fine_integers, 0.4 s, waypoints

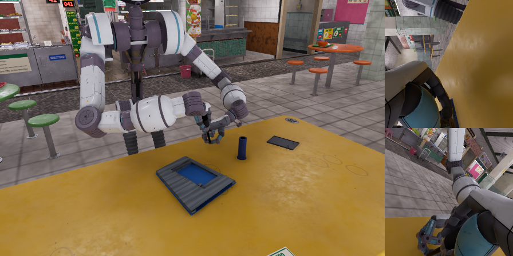R 479 187 930, -18 29 -94, -67 66 33, 23, tips 20 31 152, 32 72 154, 9 77 154. L 457 229 807, 59 -59 -55, 71 71 0, 0, tips 25 -50 133, 28 -66 135, 9 -55 81. Base. Camera 1529 -368 1458, -83 38 -42, 43 90 -3
47925,18689,93003,11582,-28133,-5192,2312,2027,3097,15231,3244,7172,15358,908,7727,15397,45680,22872,80719,8350,20194,-4527,0,2517,-5039,13266,2809,-6628,13533,877,-5539,8113,0,0,0

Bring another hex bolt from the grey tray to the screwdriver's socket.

48032,18747,92986,11597,-28132,-5113,813,2357,6083,14295,3021,5778,14826,803,6166,14750,45663,22898,80787,8354,20201,-4515,0,2481,-5183,13215,2855,-6344,13360,878,-5538,8082,9,6,-2
